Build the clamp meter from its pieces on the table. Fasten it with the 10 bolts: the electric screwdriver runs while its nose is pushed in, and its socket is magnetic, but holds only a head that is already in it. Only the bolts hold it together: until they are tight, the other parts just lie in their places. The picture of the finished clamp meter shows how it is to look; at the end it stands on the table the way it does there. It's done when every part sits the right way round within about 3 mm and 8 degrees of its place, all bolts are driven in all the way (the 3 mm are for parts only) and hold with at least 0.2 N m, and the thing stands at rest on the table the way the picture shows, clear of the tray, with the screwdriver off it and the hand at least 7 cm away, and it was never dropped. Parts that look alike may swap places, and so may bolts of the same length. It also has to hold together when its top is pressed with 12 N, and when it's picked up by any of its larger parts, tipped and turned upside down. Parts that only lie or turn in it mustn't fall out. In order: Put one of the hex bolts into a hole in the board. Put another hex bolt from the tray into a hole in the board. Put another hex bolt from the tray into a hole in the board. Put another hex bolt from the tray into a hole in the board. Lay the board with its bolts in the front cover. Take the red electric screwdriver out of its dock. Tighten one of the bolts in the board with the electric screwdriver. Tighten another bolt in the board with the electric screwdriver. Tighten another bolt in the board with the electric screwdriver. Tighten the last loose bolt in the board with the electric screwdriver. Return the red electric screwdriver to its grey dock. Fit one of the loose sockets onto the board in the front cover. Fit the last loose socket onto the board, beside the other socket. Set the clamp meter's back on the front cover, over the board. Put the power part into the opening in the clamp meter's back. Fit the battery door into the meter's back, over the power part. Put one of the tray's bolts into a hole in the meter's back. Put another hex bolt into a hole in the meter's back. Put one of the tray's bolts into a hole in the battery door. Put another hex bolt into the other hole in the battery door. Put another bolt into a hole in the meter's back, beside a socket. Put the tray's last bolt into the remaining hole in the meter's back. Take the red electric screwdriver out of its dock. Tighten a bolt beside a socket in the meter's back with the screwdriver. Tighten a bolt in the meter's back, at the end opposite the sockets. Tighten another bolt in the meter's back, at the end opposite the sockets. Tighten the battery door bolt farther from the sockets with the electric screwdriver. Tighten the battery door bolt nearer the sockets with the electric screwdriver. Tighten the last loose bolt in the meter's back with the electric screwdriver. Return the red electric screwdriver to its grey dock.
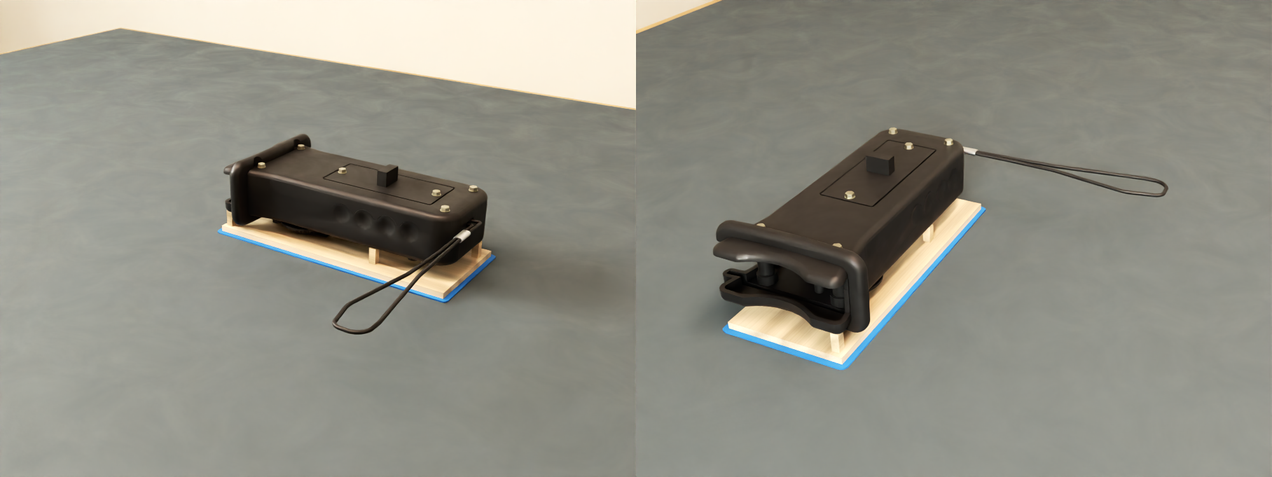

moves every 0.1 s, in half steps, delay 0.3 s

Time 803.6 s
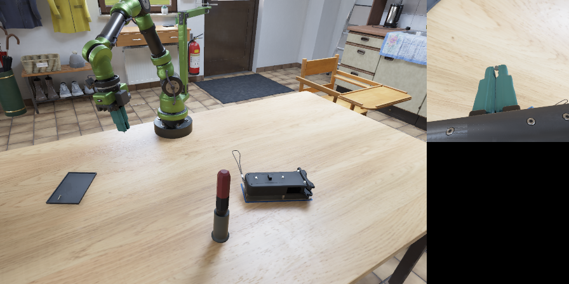C531 R435601433515599502536493593005e435521504

R589484502499470518500
R589500484501466516500
R577514474500468512500e506502487
R568522467499470508500e530508475
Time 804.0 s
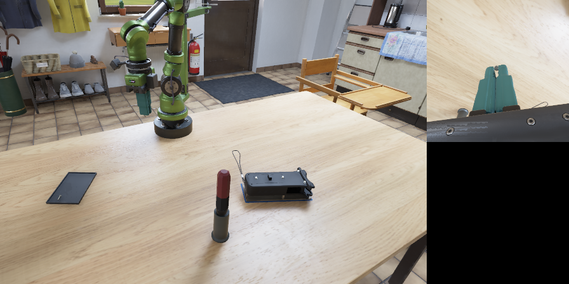C531 R452592439501600501522499598005e469517512

R567528461498466510500
R574532454498462510500
R580536453498462510500
R584538456496460511500
